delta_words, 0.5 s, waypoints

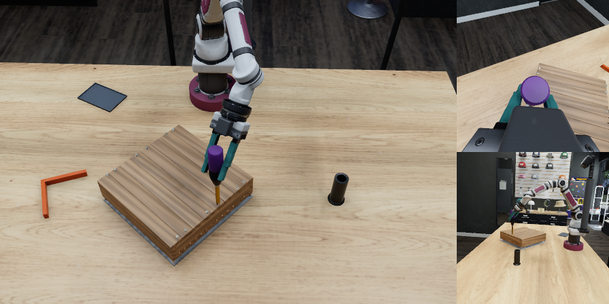R -44 843 700, -34 78 -52, -84 0 54, 36. Camera 1080, -1 74 67, 100 1 0

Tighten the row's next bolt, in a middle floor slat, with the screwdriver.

R left 1 down 2 tipaway 0 close 35
